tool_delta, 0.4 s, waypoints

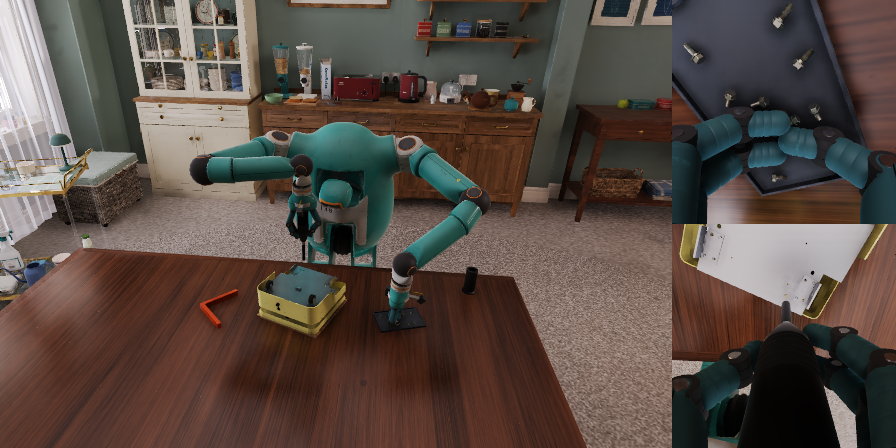R -100 690 1280, 0 100 5, -100 0 0, 22, tips 0 -20 145, 12 21 147, -12 18 146. L 190 918 1119, -6 99 14, -30 12 -95, 0, tips 0 5 128, 12 -5 130, -12 -5 130. Base. Camera 922, 0 46 89, 100 -1 0

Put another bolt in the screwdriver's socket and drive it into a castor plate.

R500500499500500500485t500530485i500472487m500478491 L498498478t500499499i500501500m500501500 B500500500
